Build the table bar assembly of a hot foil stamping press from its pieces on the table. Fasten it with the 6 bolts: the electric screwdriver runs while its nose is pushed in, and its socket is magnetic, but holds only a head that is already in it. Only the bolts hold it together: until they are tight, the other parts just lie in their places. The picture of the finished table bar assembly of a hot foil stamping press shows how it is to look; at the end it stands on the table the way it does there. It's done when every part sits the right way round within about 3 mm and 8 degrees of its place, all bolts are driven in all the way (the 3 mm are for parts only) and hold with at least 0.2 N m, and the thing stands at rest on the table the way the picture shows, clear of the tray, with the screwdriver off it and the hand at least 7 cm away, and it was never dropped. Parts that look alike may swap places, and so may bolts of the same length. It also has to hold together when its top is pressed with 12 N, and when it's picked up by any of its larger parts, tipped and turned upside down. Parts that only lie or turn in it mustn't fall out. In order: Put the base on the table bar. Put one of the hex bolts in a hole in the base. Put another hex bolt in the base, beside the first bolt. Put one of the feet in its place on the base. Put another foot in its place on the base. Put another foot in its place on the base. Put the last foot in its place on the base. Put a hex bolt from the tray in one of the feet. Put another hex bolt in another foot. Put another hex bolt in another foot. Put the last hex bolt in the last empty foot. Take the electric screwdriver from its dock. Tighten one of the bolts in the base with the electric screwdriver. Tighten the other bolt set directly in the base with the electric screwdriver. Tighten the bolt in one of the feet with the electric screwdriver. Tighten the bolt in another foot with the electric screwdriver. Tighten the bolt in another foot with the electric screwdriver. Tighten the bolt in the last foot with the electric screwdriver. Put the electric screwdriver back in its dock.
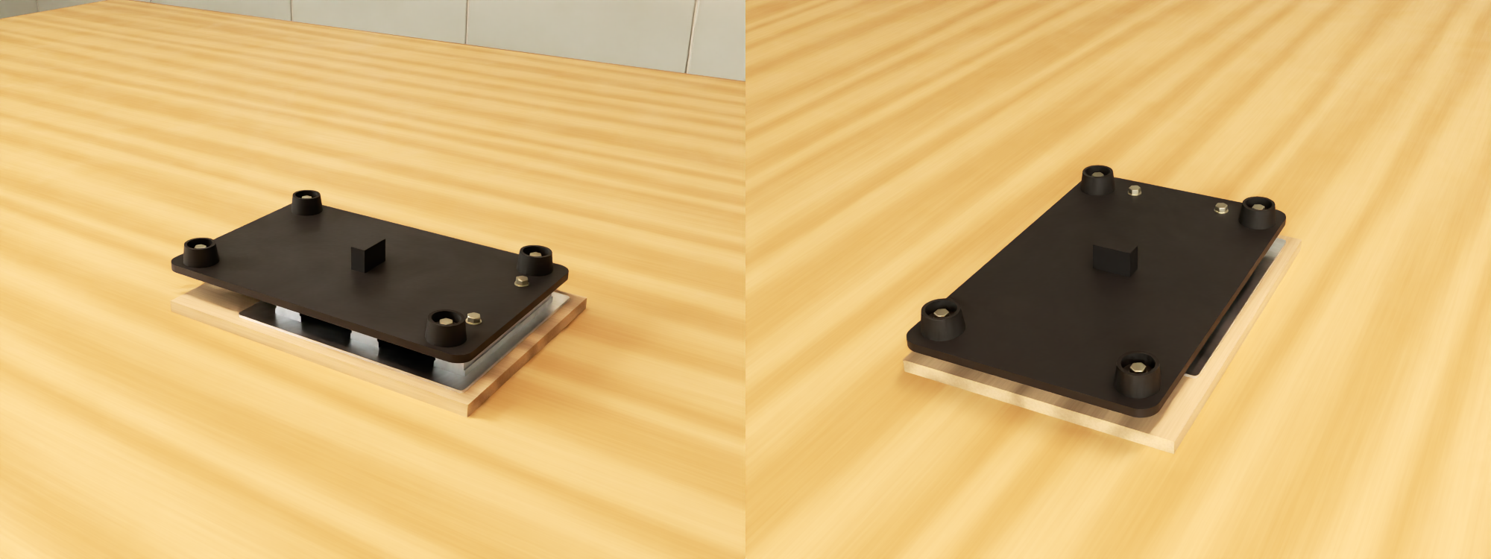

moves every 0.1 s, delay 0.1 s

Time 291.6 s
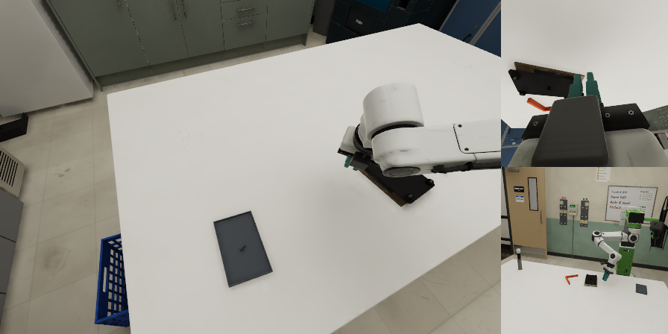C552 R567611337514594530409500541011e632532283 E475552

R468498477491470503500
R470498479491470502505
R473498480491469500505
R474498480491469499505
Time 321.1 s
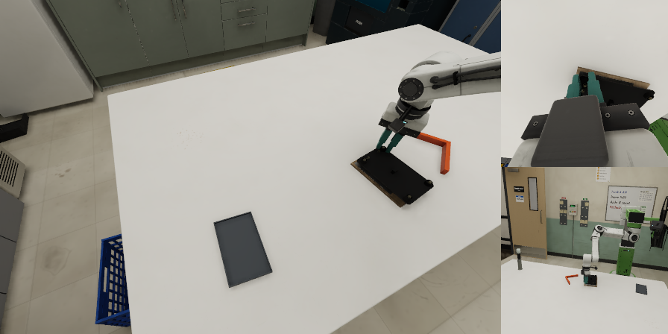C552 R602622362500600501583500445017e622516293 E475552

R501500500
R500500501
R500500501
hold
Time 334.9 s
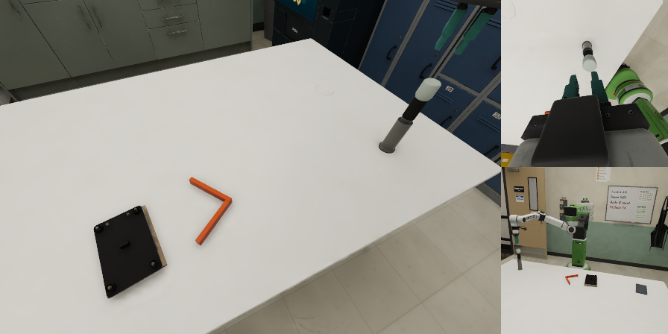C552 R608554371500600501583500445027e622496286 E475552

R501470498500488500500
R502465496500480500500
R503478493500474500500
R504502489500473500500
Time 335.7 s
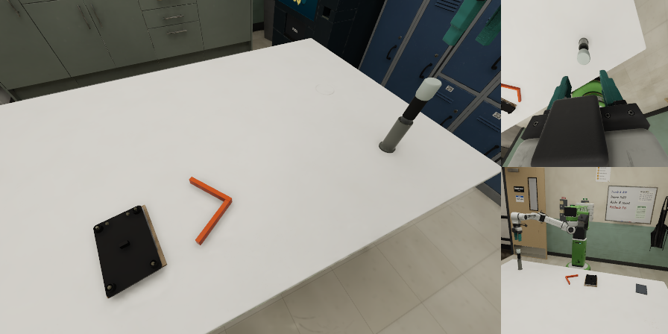C552 R610551365500600500600500505057e627499282 E475552

R501532496500481500500e509517497
R501528496500488500500
R499518498500494500500
hold
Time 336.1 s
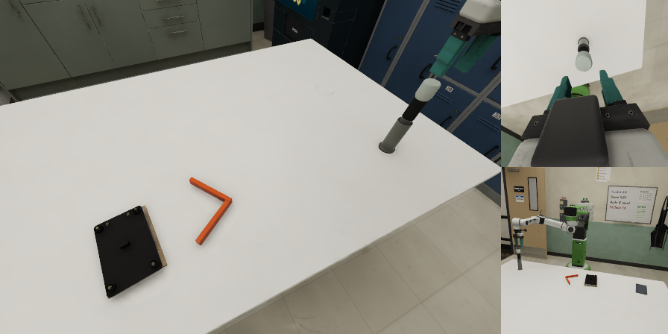C552 R610564364500600500596500529057e631507280 E475552

R500500500
hold
R500500500
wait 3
R500500500500500500503
R499503503
R498509508
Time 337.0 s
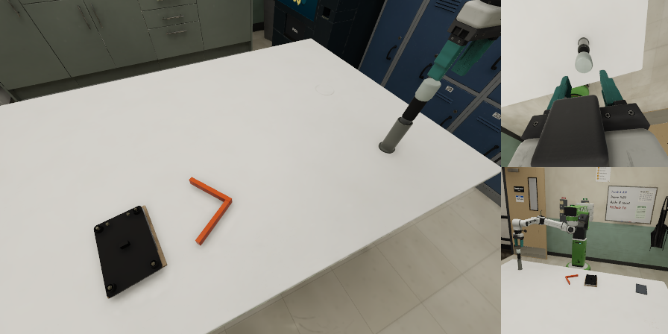C552 R610565364500600500595500530057e632509280 E475552

R497513510
R497513509500500500493
R499516506
R499522502e500509502
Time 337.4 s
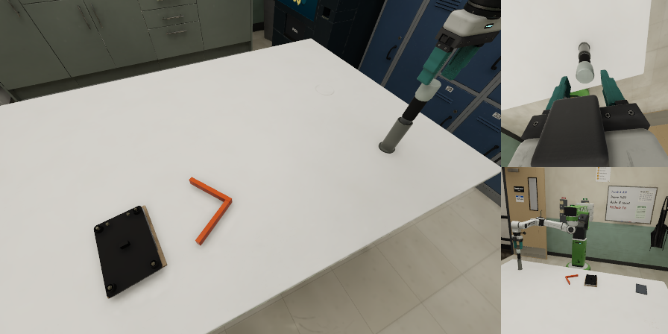C552 R609570368500600500596500530060e630512284 E475552

R499525500
R499525500
R500524500
R500521500
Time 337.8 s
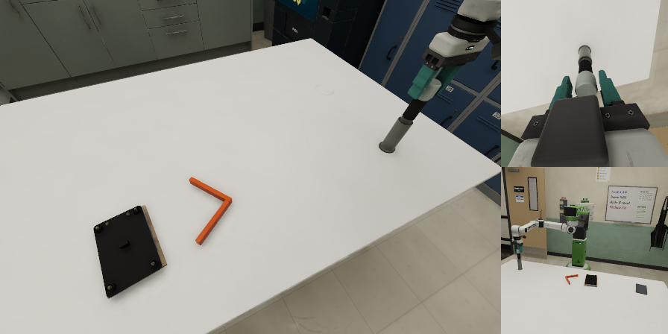C552 R609581368500600500595500530053e630517285 E475552

R500517499
R500513500
R500508500
R500504500
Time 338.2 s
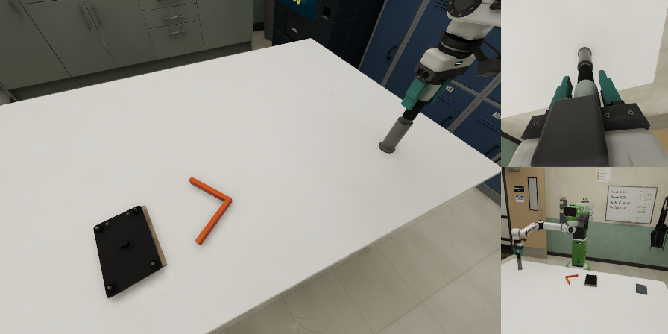C552 R609588368500600500595500530053e630521285 E475552

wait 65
R500500499500500500460
R500500500500500500460
R500500500500500500460
hold
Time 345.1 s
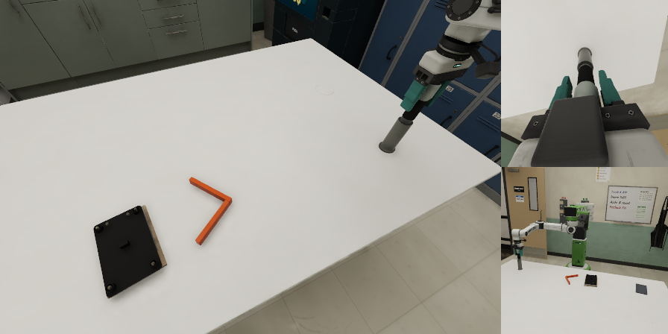C552 R609588368500600500595500530053e630522285 E475552

hold
R501499500500500500460
R500500500500500500462
hold
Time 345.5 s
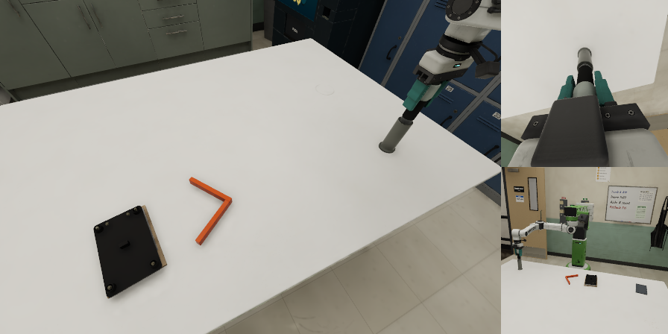C552 R609588368500600500595500530038e630522285 E475552

R499499499
hold
R499495499
R499483499e499488499
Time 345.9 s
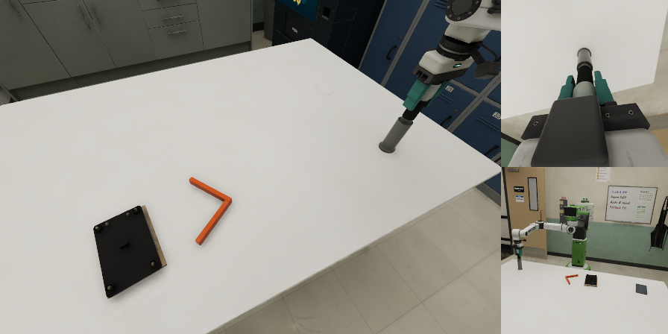C552 R609588368500600501595499530038e630522285 E475552

R499467498
R499454498
R499449498e497472498
R495452498
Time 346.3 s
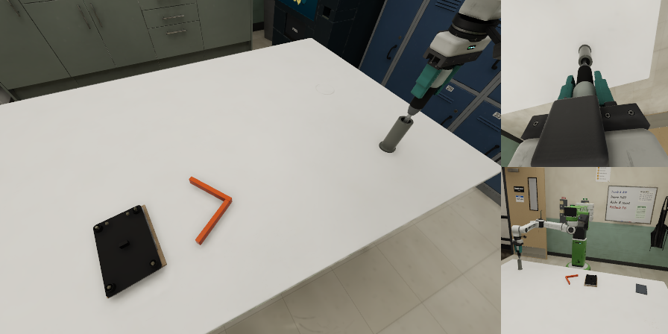C552 R609576367500600500595500530038e630515284 E475552

R487460497
R470479492e495485500
R454494486
R450502485e495494503
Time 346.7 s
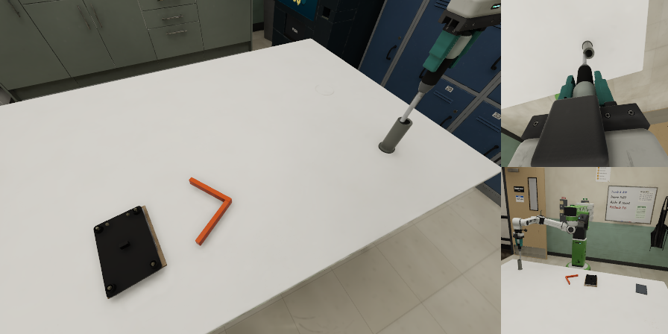C552 R603561366500600501595500530038e628506284 E475552

R449503484
R449503483e492495507
R450503483
R449502483e488494511
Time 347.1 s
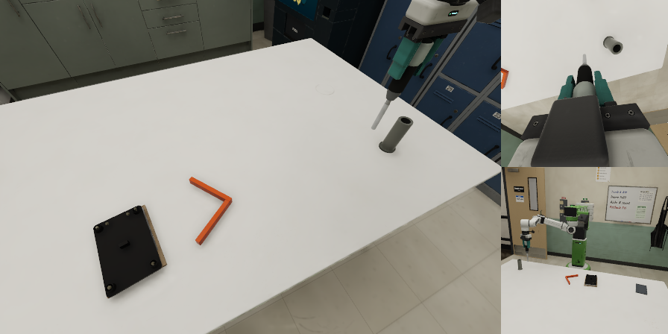C552 R581562359500600500595500530038e626504285 E475552

R449502483
R450502484
R450504485e481497516
R449504485
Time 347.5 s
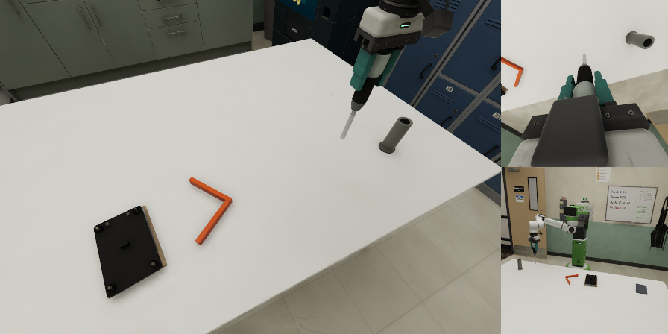C552 R559564352500600500595500530038e620503291 E475552

R449503484
R449504483e474497518
R449504483
R450503483
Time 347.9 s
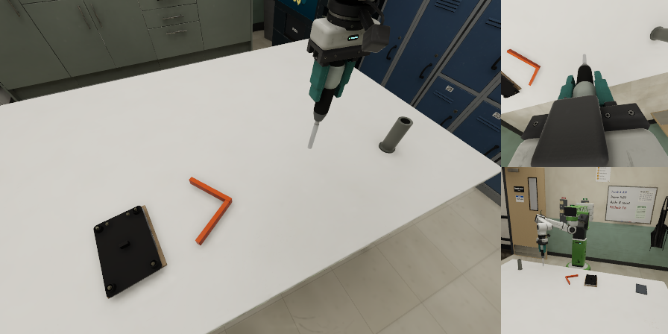C552 R538566345500600500596500530038e610501299 E475552

R450502483e467497518
R449502483
R449502484
R450504484e461501515
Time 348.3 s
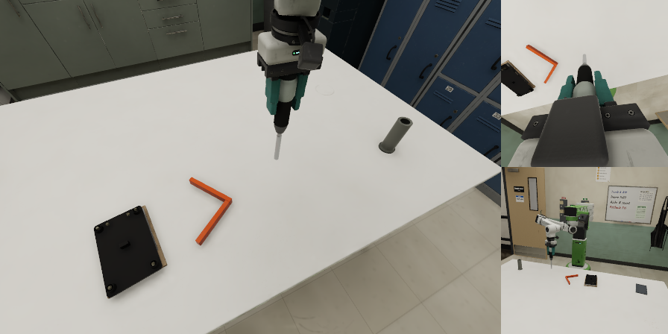C552 R516568338500600500595500530038e596501307 E475552

R451504483
R450503483
R449503483e455502510
R449503483
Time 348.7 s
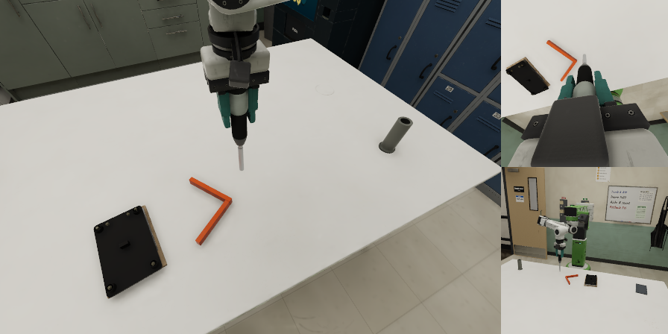C552 R494570331500600500595500530038e578502313 E475552

R449503483e452503505
R449503484
R449503485
R450505484e452506498
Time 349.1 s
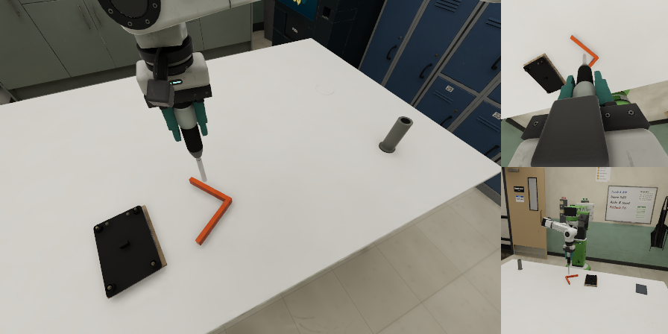C552 R472572324500600500595500530038e558504315 E475552

R451505483
R450505483
R450505484e451509489
R453505485
